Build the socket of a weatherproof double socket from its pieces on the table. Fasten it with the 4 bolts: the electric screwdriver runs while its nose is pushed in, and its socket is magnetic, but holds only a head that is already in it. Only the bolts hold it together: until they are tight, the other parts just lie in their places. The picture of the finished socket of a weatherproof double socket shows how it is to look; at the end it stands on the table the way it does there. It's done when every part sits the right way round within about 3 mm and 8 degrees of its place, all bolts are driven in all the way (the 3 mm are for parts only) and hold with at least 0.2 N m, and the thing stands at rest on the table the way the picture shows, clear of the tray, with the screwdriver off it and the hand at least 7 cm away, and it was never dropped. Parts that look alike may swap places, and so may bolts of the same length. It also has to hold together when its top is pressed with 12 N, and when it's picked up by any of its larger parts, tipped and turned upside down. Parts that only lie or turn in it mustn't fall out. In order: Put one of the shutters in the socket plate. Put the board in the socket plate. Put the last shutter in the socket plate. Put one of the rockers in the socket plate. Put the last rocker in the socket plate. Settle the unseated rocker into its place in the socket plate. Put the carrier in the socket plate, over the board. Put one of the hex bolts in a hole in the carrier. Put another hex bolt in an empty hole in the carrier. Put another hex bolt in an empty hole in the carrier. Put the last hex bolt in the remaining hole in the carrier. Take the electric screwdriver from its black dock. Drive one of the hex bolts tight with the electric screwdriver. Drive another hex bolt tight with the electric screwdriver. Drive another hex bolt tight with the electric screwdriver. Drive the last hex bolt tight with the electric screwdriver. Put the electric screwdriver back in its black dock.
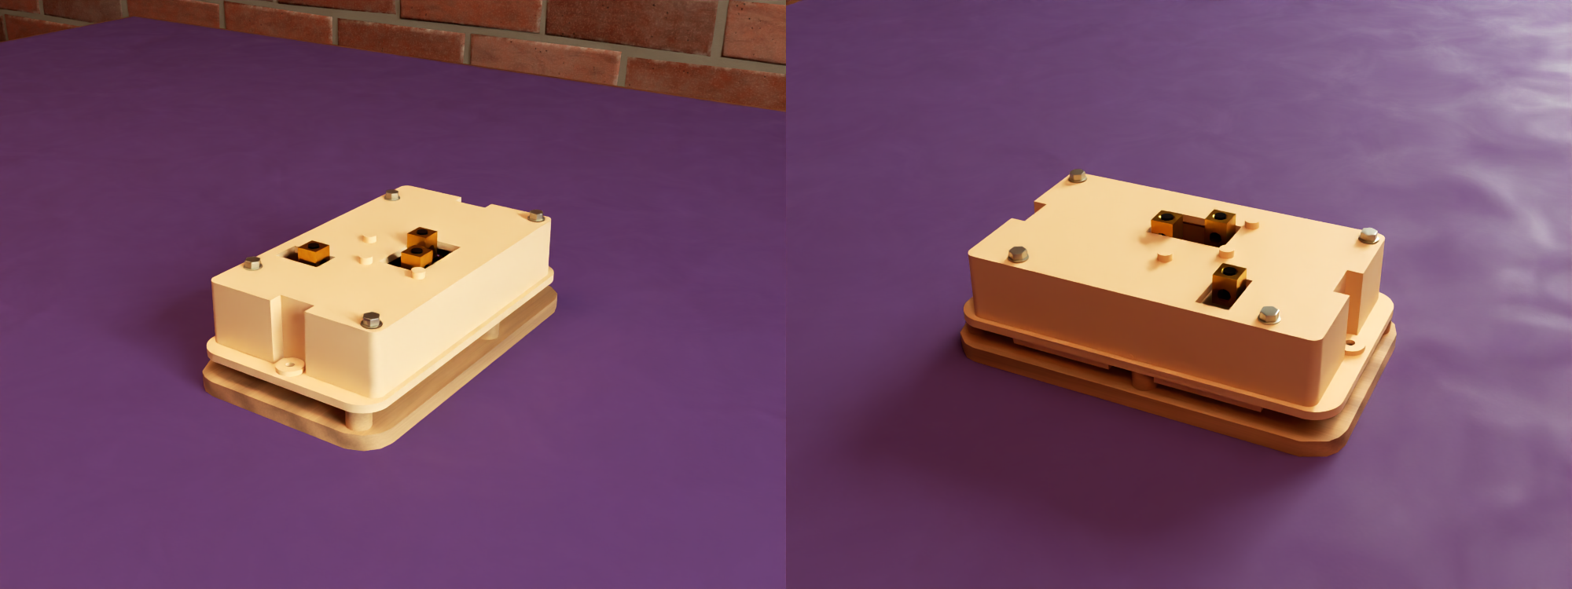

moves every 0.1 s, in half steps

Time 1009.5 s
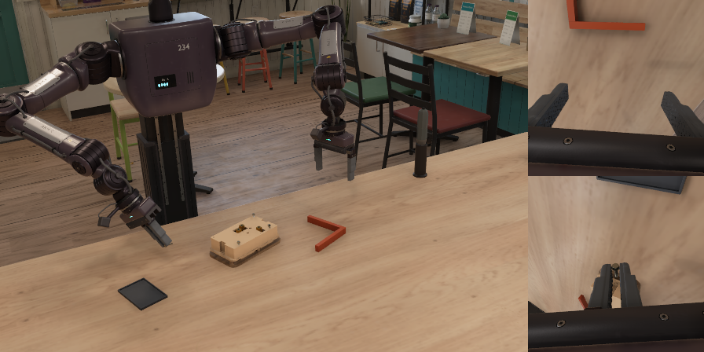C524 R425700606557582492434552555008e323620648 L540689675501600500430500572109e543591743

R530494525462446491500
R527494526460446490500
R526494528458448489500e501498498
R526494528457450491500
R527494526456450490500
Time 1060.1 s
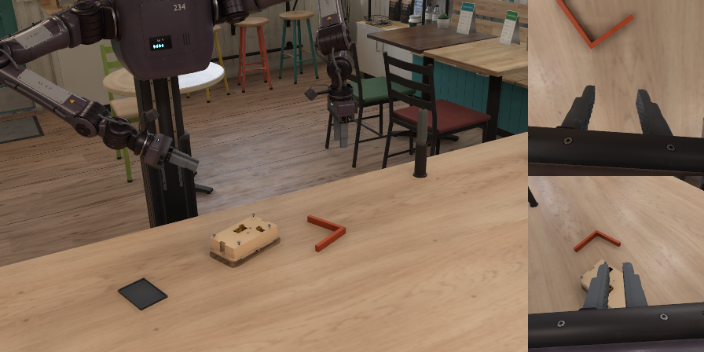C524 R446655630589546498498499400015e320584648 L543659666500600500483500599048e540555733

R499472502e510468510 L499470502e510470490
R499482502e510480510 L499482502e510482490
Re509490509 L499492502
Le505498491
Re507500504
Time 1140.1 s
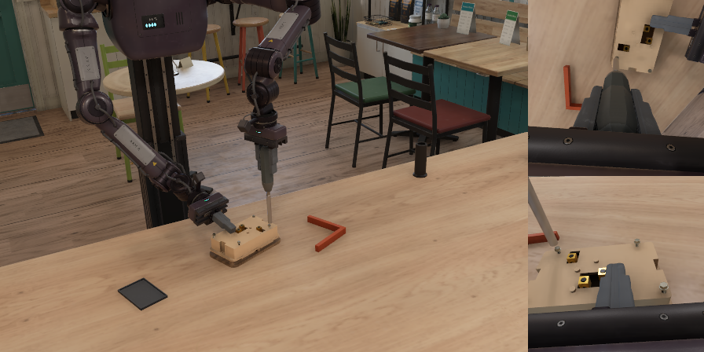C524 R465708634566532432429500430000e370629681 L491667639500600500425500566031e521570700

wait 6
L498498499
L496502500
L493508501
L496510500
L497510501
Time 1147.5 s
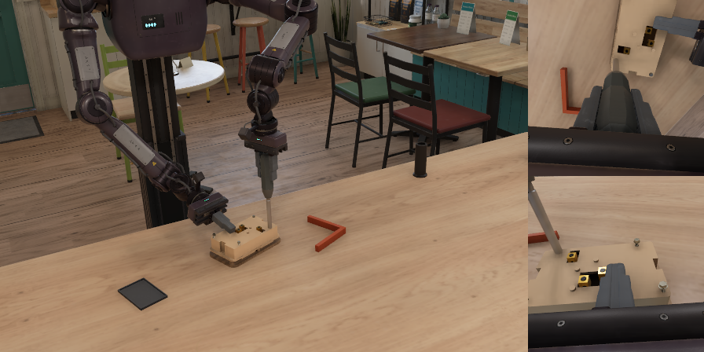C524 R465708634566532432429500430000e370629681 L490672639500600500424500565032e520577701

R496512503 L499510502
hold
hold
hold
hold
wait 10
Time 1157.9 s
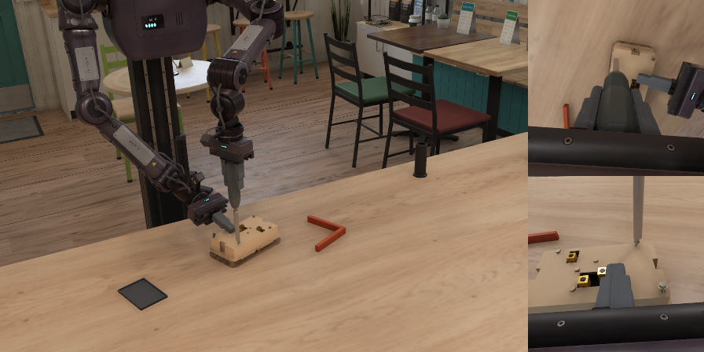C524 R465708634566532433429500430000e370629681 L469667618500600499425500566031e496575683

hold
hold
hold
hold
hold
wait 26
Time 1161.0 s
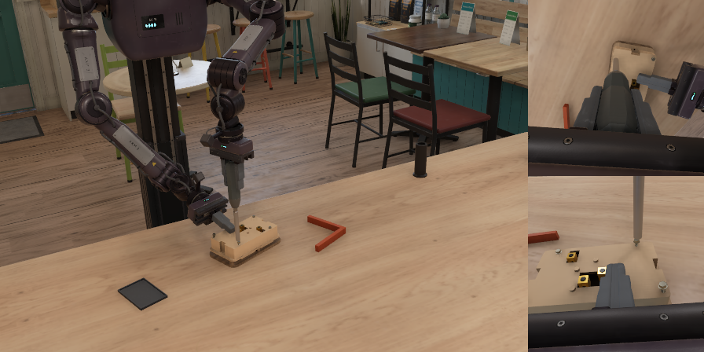C524 R465708634566532433429500430000e369629681 L469667618500600499425500566031e496575683

hold
hold
hold
hold
hold
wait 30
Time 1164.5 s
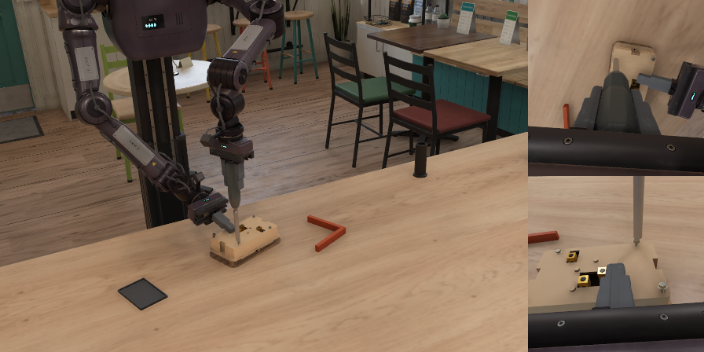C524 R465708634566532433429500430000e369629681 L469667618500600499425500566031e496575683

hold
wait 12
L501500503
L504506502
L504510502
L501510503
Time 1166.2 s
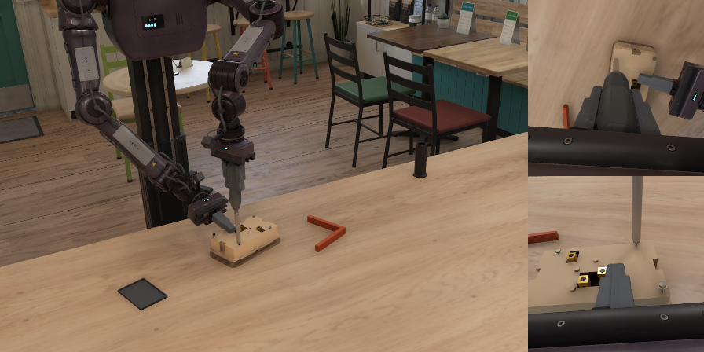C524 R465708634566532433429500430000e369629681 L470669618499600500425500566031e495575683

L499510502
R496512503 L499510502
hold
hold
hold
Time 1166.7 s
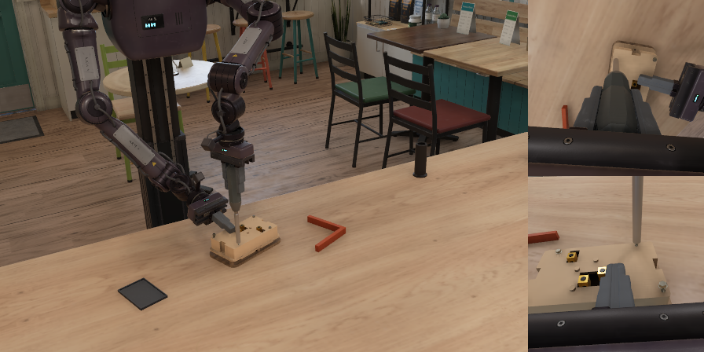C524 R465708634566532432429500430000e370629681 L469670618500600500425500566031e494576683

L499508502
hold
L499508502
hold
L501510503
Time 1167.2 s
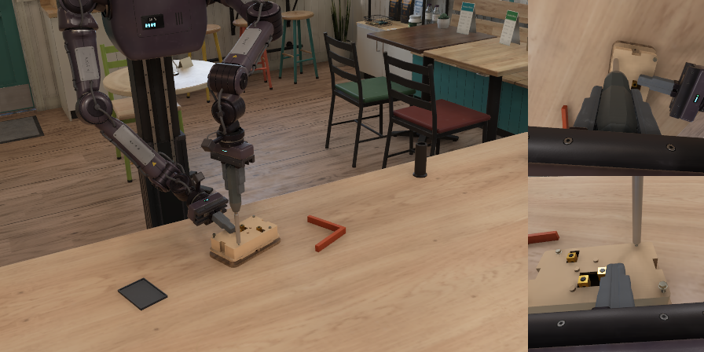C524 R465708634566532432429500430000e370629681 L469670618500600500425500566031e494576683

hold
hold
L499508502
hold
L499508502
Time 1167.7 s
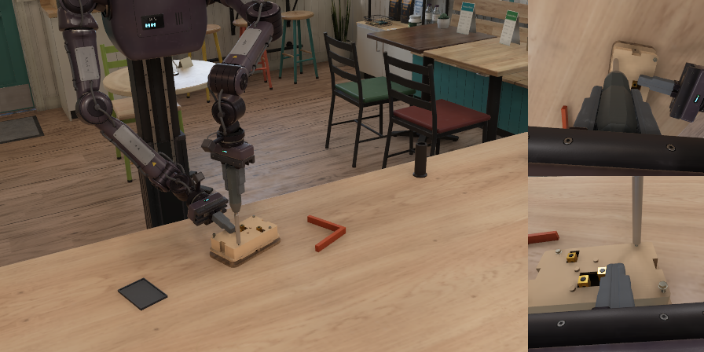C524 R465708634566532432429500430000e370629681 L469671618500600500425500566031e494576683

hold
L501510503
hold
hold
L499508502
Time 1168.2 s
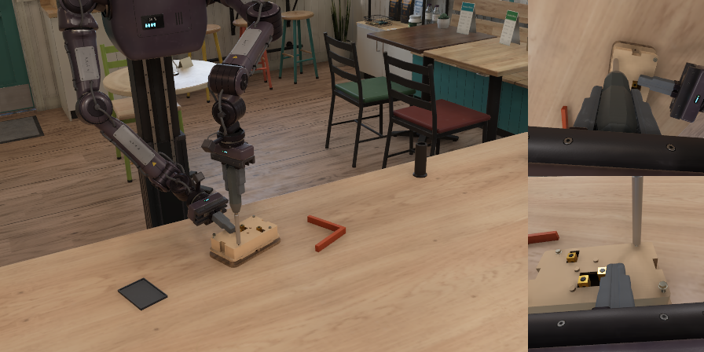C524 R465708634566532432429500430000e370629681 L469671618499600500425500566031e494577683

L499508502
hold
L501508503
hold
L501510503
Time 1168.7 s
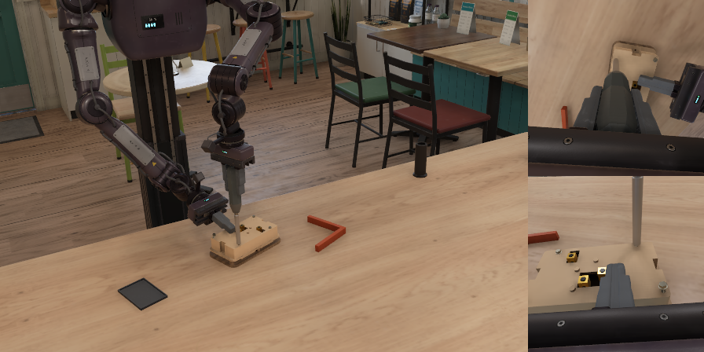C524 R465708634566532432429500430000e370629681 L469671618499600500425500566031e494577683

hold
hold
hold
L499510502
hold
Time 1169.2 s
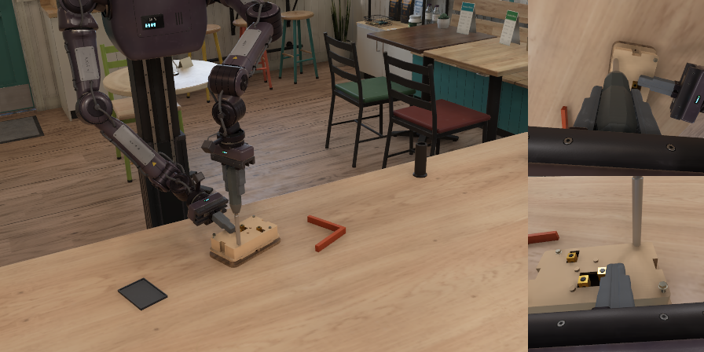C524 R465708634566532432429500430000e370629681 L469671618499600500425500566031e494577683

hold
L501510503
hold
L501510503
hold
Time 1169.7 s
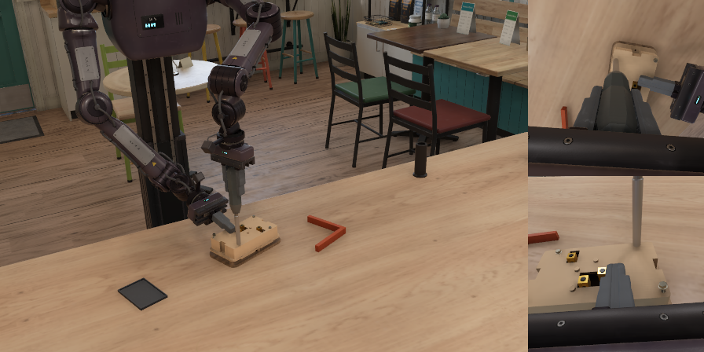C524 R465708634566532432429500430000e370629681 L469672618499600500425500566031e494577683

hold
L501510503
hold
hold
L499510502
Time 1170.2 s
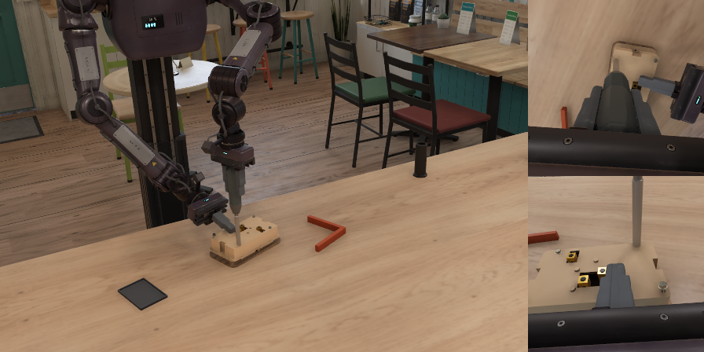C524 R465708634566532432429500430000e370629681 L469672618499600500425500566031e494577683

hold
L501510503
hold
hold
hold
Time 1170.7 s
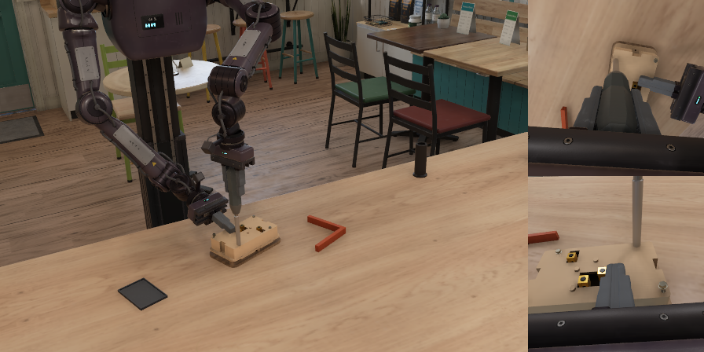C524 R465708634566532432429500430000e370629681 L469672618500600500425500566031e493577683

hold
hold
hold
L501508503
hold
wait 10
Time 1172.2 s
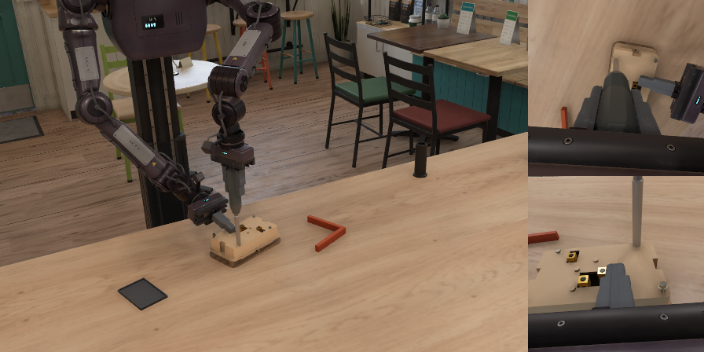C524 R465708634566532432429500430000e370629681 L469672618499600500425500566031e494577683

Le494492494
hold
hold
hold
L501510503
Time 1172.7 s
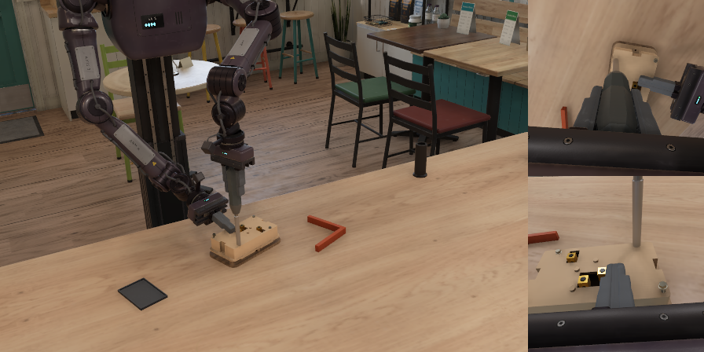C524 R465708634566532432429500430000e370629681 L469672618500600500425500566031e493575682

hold
hold
hold
hold
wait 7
L501504503
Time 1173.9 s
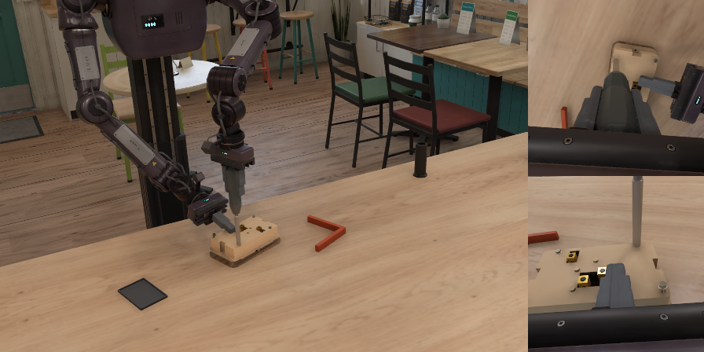C524 R465708634566532432429500430000e370629681 L469672618500600500425500566031e493575682

L501496503
L501488503
L499482502
L493472505
L481464515
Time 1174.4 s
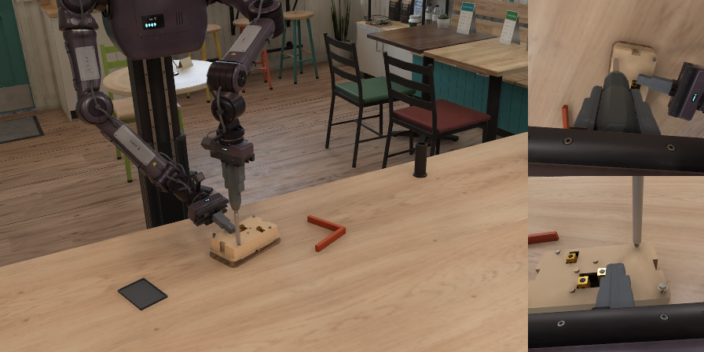C524 R465708633566532432429500430000e370629681 L469668618499600499425500566031e495573683

R494510506 L464470529
L444486538
R495512504 L436498543
L442502541
L457504529e491496495
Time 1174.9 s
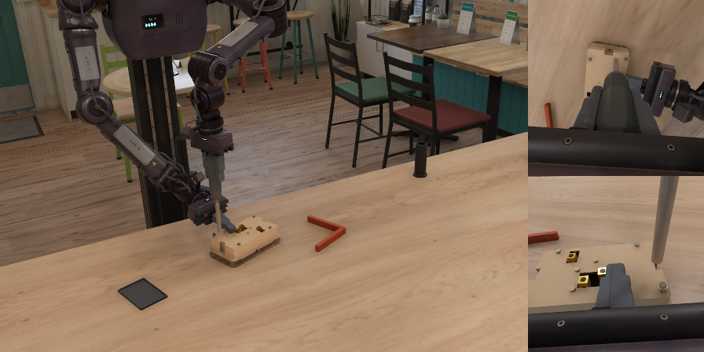C524 R465708634566532432429500430000e370629681 L455665628500600499425501566031e497574684

L475508516
L489508508e492494494
hold
hold
hold
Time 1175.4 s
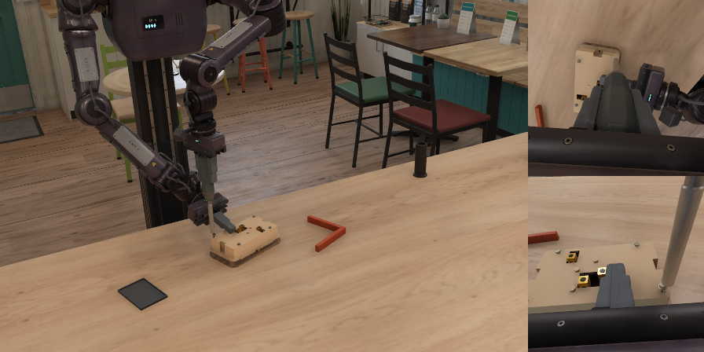C524 R465708633566532433429500430000e369630681 L451667630500600499425500566031e496572683

hold
hold
hold
hold
hold
L501498503
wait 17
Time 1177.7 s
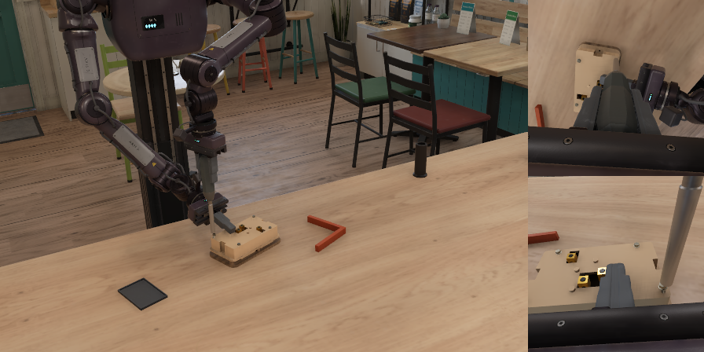C524 R465708633566532432429500430000e369630681 L452667630500600499425500566031e496572683

hold
hold
hold
hold
hold
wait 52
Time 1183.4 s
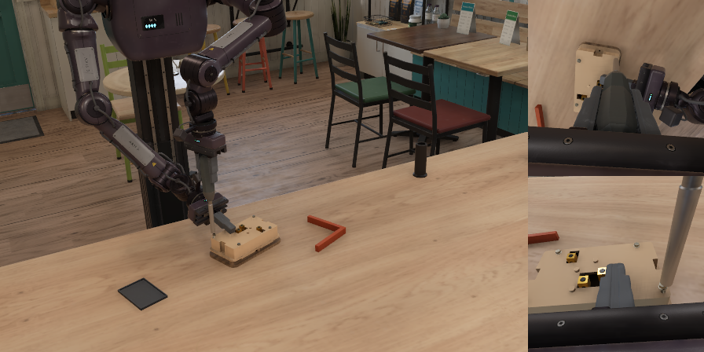C524 R465708633566532432429500430000e369630681 L452667630500600499425500566031e496572683

hold
hold
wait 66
L502500501
L504506502
L504510502
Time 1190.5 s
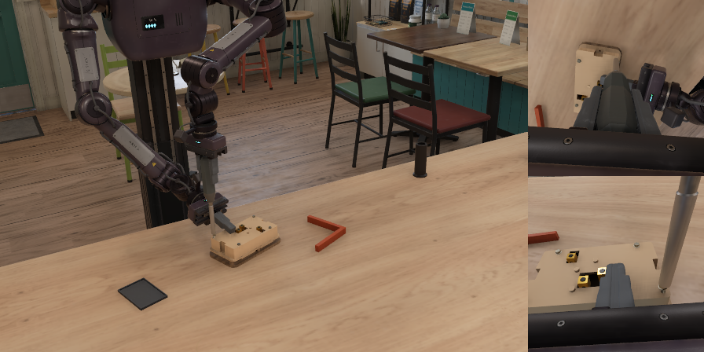C524 R465708633566532432429500430000e369630681 L452668630500600499425500566031e496573683

L503510504
L501512503
hold
hold
L501510503
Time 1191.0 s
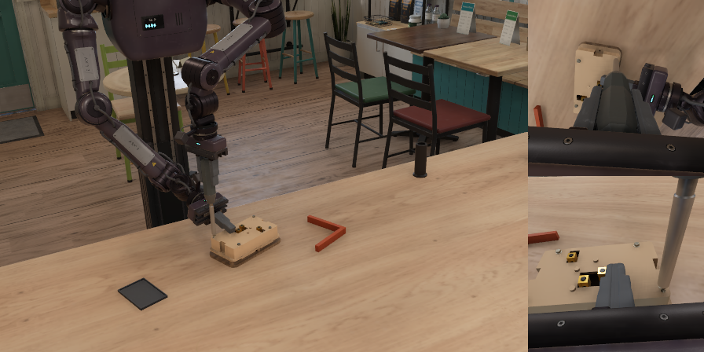C524 R465708634566532432429500430000e370630681 L452669630500600499425500566031e496573683

L499510502
L497510501
hold
hold
L499512502
hold
hold
L499510502
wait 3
L499512502
hold
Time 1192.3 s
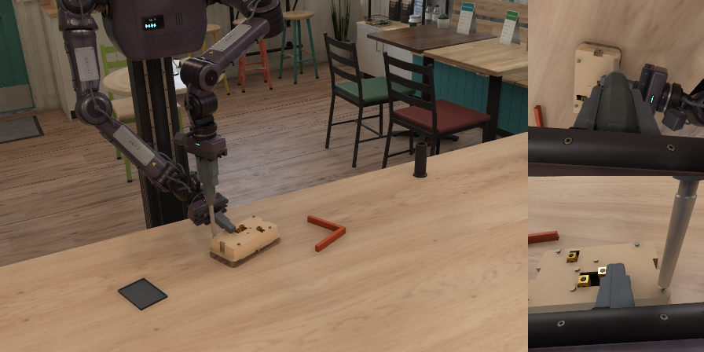C524 R465708634566532432429500430000e370630681 L452669630500600500425500566031e495573682

L498510504
hold
L499510502
hold
hold
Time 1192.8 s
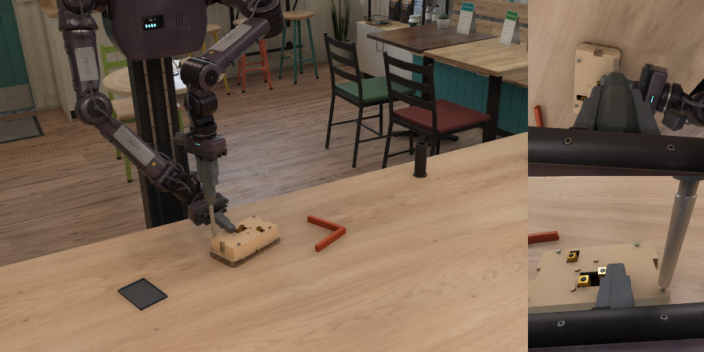C524 R465708634566532432429500430000e370630681 L452669630500600500425500566031e495573683

hold
hold
hold
hold
hold
hold
hold
L499508502
hold
L499510502
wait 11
L499512502
hold
L498510504
hold
L499510502
hold
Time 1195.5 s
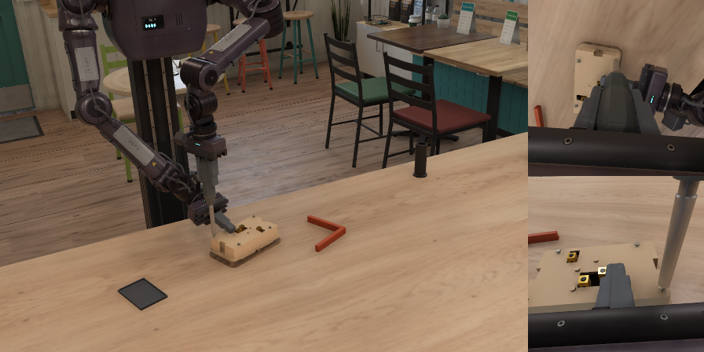C524 R465708634566532432429500430000e370630681 L452669630500600500425500566031e495573683

hold
hold
hold
hold
L499508502
hold
L499510502
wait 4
Le502518505
hold
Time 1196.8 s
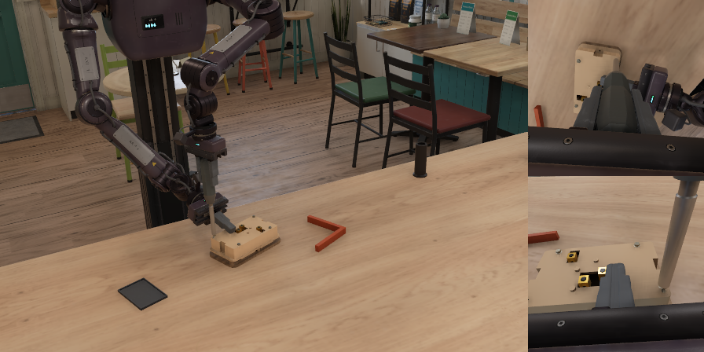C524 R465708634566532433429500430000e370629681 L452669630500600500425500566031e495574683

hold
hold
hold
L499512502
hold
hold
hold
hold
L499510502
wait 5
L498512504
hold
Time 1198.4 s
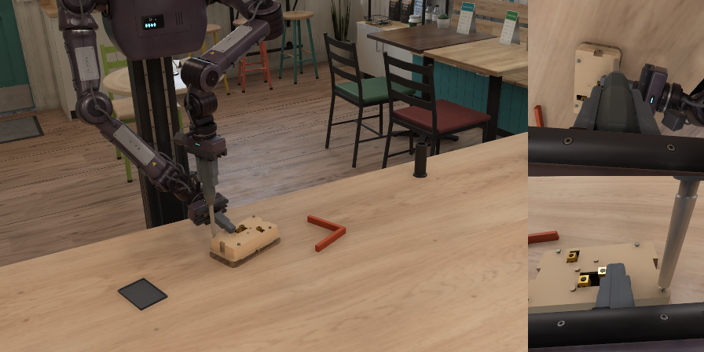C524 R465708634566532432429500430000e370629681 L452669630500600500425501566031e495575683

L499510502
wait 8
L499512502
hold
hold
L498510504
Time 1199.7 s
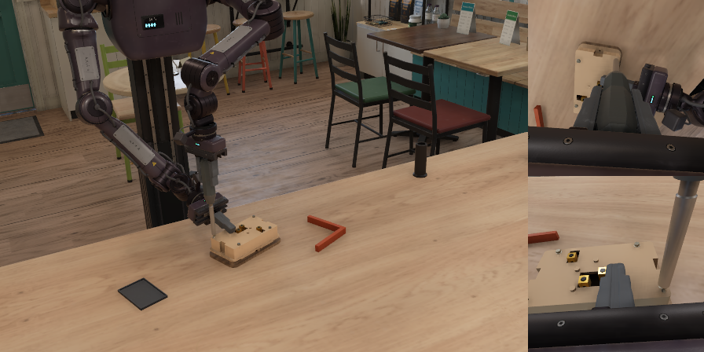C524 R465708634566532432429500430000e370629681 L452669630500600500425500566031e495575683

hold
L499510502
hold
hold
hold
hold
L499512502
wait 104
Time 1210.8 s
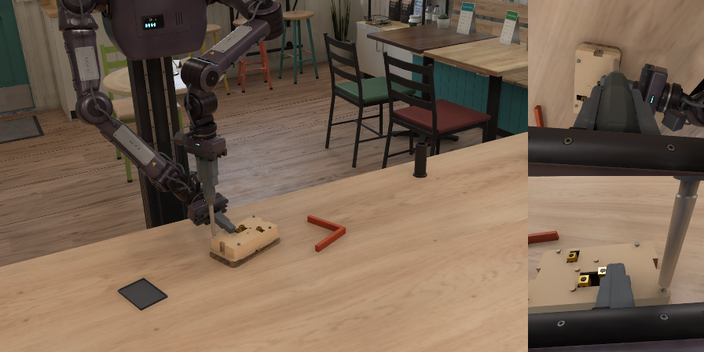C524 R465708634566532432429500430000e370629681 L452669630500600500425500566031e495575683

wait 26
L498512504
hold
hold
hold
L498514504
hold
hold
hold
L496514503
hold
hold
